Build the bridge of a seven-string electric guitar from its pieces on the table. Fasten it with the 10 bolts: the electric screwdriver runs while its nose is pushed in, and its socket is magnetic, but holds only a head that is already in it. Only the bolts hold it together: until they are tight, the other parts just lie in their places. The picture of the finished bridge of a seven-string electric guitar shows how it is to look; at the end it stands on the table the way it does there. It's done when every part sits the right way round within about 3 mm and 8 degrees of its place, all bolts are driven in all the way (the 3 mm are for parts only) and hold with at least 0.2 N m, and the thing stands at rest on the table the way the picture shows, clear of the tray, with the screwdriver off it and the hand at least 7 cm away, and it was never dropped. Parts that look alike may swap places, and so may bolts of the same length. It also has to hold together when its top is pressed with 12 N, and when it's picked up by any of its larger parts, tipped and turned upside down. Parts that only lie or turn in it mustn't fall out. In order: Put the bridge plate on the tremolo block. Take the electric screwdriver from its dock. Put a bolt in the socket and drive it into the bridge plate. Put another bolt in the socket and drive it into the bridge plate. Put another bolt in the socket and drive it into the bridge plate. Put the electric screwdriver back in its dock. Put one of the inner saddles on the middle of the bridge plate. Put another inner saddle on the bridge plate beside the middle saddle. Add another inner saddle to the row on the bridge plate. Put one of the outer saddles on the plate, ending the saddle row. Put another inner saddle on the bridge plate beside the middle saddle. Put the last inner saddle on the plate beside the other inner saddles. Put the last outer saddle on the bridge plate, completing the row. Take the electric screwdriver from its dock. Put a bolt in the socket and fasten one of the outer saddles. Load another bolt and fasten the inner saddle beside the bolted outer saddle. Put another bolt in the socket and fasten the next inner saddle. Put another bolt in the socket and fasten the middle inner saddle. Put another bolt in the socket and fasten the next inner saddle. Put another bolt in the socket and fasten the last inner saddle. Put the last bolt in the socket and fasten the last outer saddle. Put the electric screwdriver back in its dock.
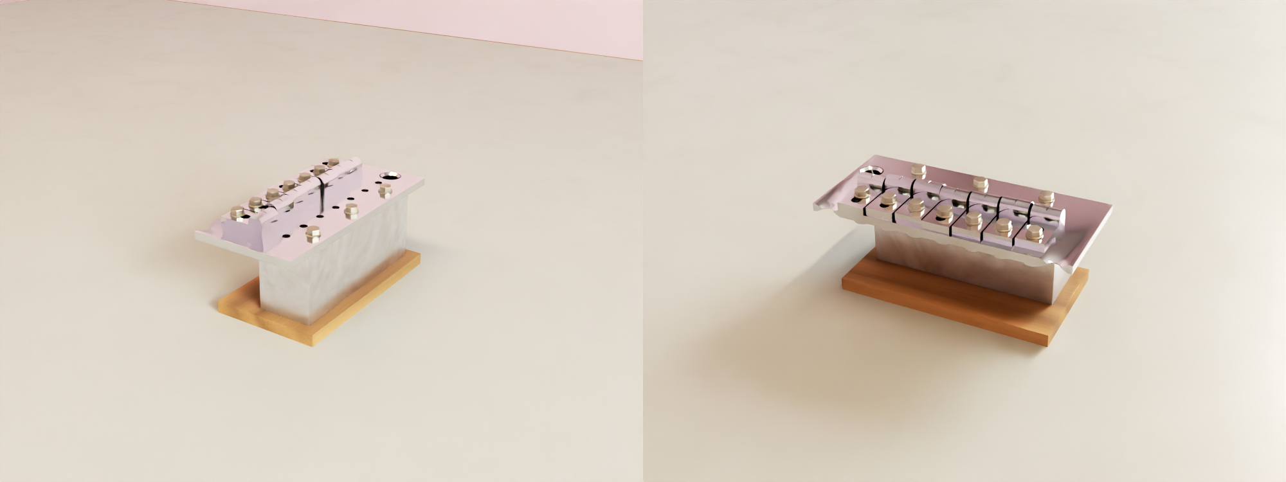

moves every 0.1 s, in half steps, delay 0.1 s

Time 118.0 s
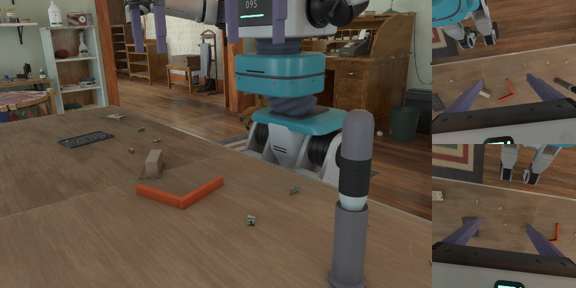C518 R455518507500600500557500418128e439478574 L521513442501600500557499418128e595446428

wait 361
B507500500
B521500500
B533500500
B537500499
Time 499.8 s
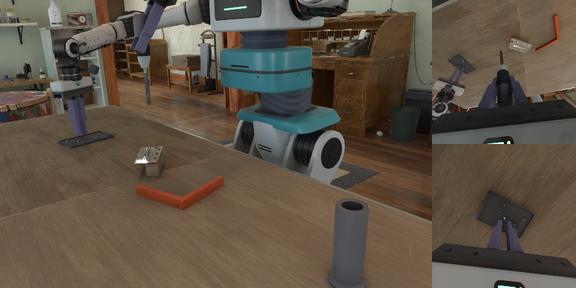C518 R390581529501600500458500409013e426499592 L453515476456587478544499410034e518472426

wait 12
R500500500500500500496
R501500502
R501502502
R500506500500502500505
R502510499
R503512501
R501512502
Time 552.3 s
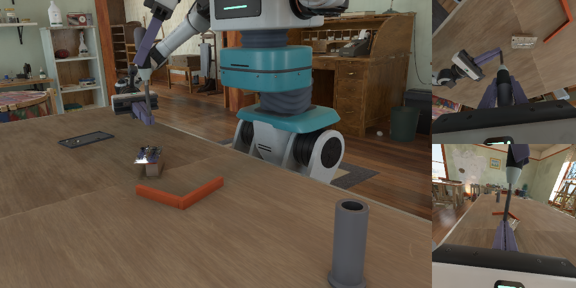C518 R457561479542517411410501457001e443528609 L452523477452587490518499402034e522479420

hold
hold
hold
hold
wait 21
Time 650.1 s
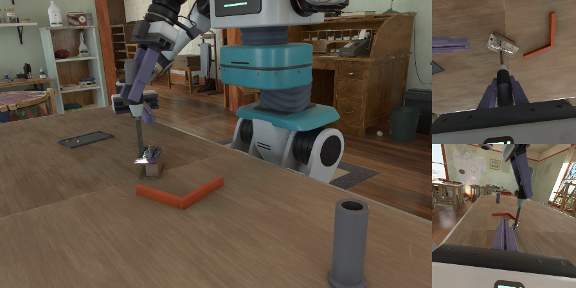C518 R457560478542516411410501457002e448532608 L451540448460587471558499418034e531480414

hold
hold
hold
hold
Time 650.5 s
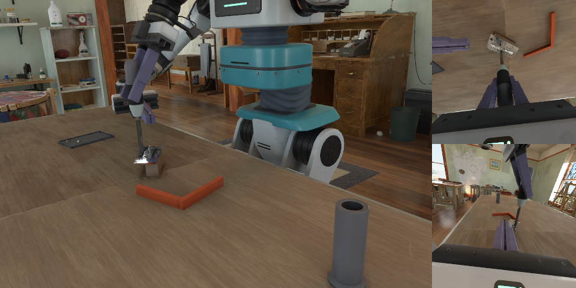C518 R457560478542516411410501457002e448532608 L451540448460587471558499419034e531480414

hold
hold
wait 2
L502514499
L502512499
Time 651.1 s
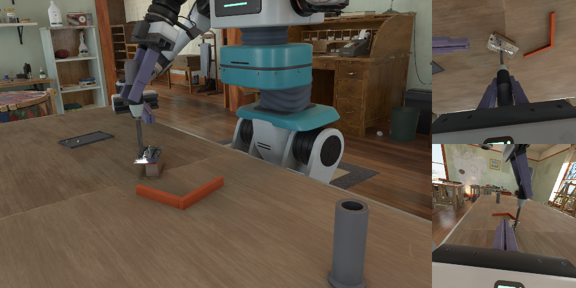C518 R457560478542516411410501457002e448532608 L451540448460587471558499418034e531480414

L501506497
L498500497
L498494497
L497488495
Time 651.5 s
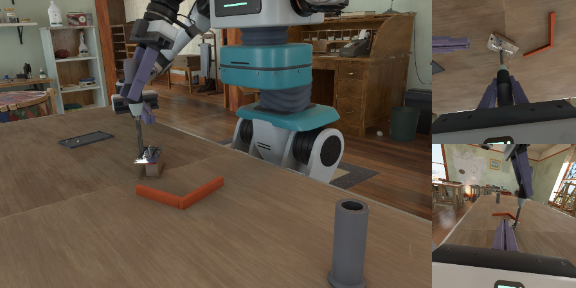C518 R457560478543516411410501457002e448532608 L451539448460587471558499418034e531479414

L497478495
L496468498
L498464511
L497466524
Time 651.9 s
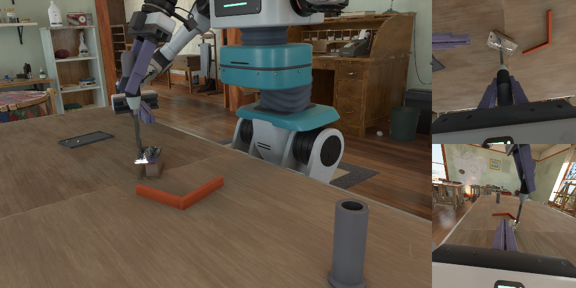C518 R457560478543516411410501457002e448532608 L450535447460587471558499418034e531478414

L500460539
L503456554e472468526
L506452566
L509450574
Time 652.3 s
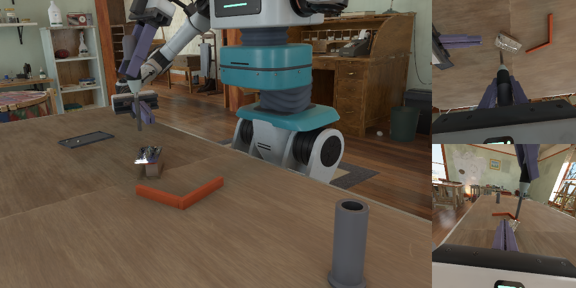C518 R457560478543516411410501457002e447533609 L450525459460587471558499418034e524471420

L511460573
L513474561
L510486547
L506492534
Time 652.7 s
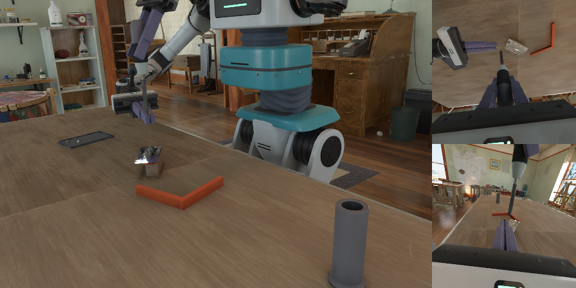C518 R457560478543516411410501457002e447533609 L452518471460587471558499418034e519467426

L503498522
L501504509
hold
hold
